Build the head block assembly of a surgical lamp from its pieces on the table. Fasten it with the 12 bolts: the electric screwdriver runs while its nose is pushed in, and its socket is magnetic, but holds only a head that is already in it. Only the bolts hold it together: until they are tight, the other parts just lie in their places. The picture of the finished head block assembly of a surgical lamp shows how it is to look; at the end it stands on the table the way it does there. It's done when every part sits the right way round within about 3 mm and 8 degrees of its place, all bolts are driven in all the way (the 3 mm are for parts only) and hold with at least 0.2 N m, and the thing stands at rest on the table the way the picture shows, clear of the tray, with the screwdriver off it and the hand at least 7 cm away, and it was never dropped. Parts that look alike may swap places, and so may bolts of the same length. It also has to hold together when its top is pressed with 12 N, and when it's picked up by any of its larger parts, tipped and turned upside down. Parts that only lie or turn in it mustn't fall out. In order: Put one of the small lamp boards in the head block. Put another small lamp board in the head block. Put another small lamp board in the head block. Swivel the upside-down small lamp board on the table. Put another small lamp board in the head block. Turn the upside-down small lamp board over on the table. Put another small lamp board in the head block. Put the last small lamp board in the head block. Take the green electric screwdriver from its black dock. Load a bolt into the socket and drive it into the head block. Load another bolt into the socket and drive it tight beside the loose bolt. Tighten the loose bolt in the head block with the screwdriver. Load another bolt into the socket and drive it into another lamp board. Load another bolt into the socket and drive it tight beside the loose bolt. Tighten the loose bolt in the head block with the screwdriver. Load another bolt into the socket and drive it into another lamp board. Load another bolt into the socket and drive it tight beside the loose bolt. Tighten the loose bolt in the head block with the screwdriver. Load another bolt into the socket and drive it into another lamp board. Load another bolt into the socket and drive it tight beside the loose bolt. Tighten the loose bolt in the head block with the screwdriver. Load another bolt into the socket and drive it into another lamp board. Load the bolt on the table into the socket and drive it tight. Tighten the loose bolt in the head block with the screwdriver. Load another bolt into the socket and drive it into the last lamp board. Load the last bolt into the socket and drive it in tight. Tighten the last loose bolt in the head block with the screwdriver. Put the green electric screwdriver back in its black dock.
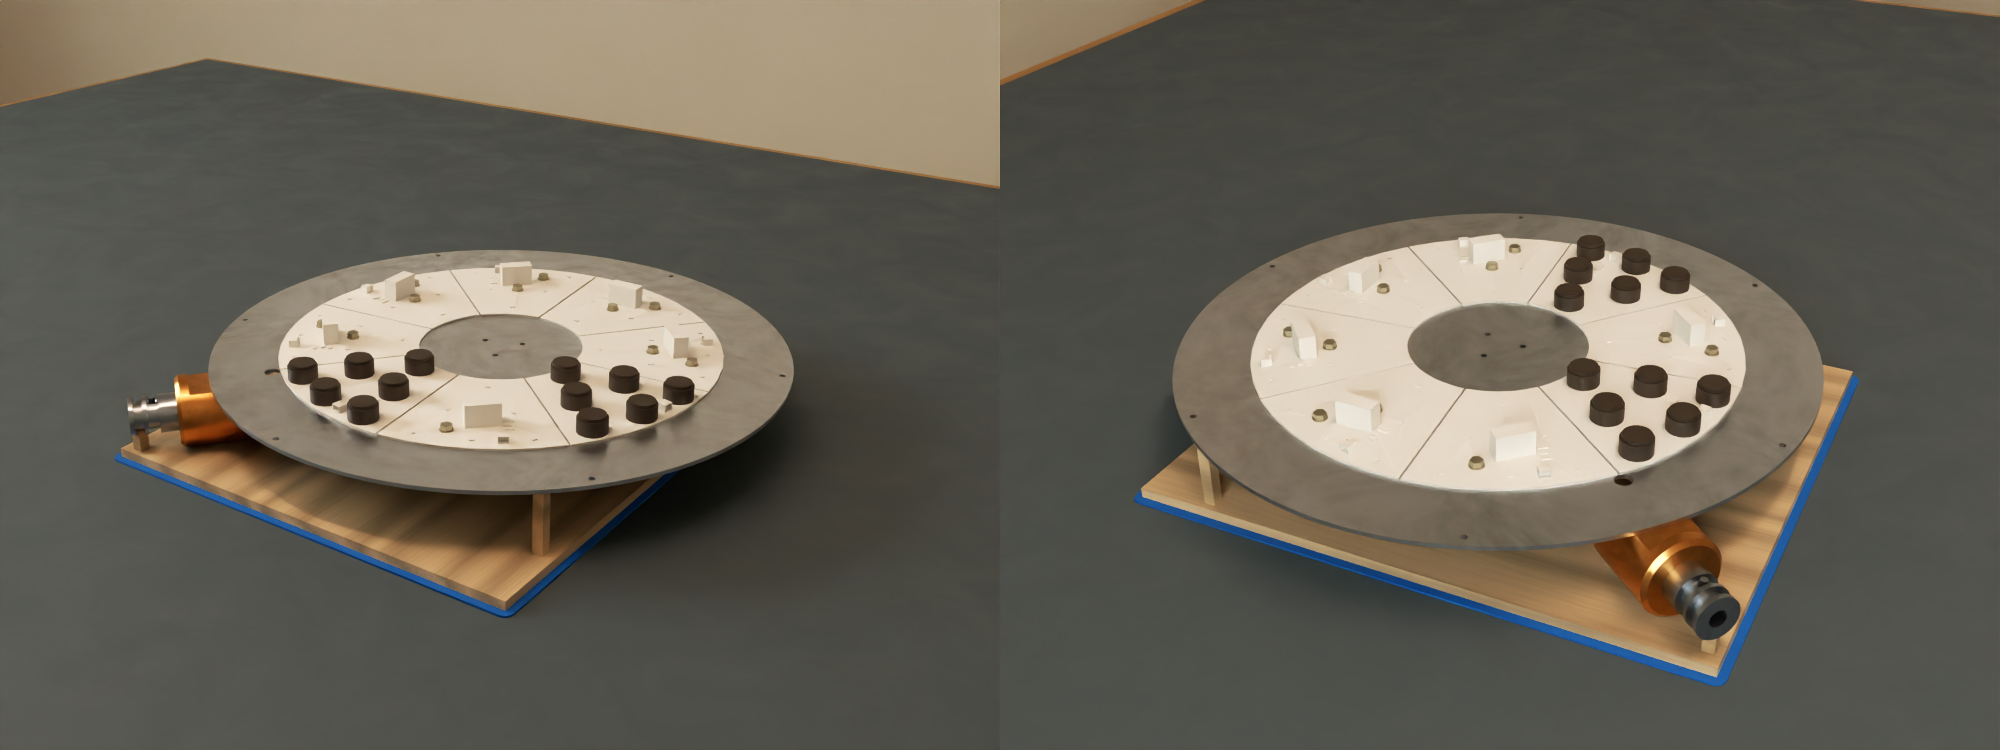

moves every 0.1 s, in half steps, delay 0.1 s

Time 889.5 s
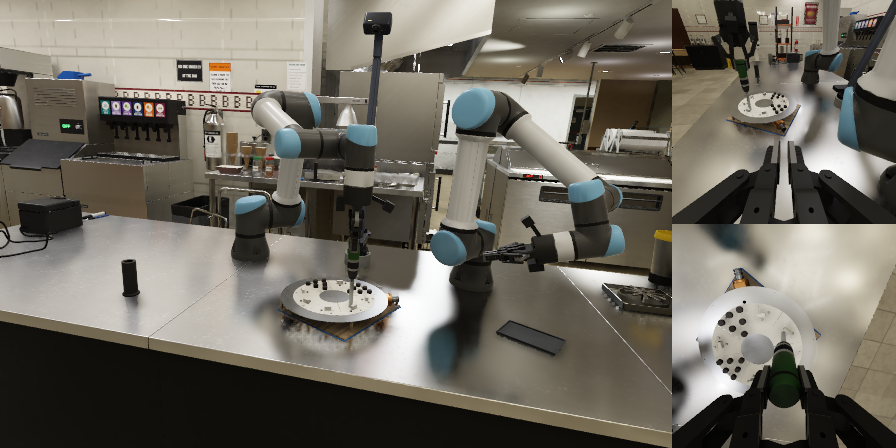C514 R517578504499600500499500400030 L609584512409529531532500595008

R496442501
R487418501
R457426507
R426448512
R406470516500502500500
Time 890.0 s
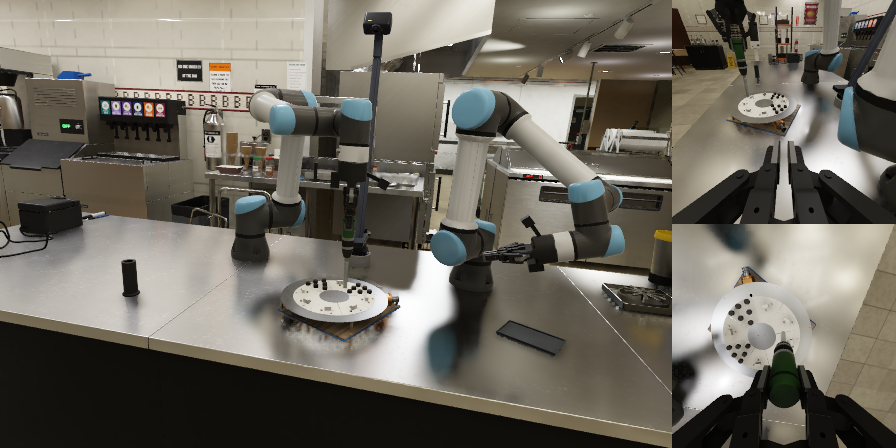C514 R508562505499600499499499400030 L609584512409529531532500595008

R398486518
R398494516
R398496516
R396496516
R398494516
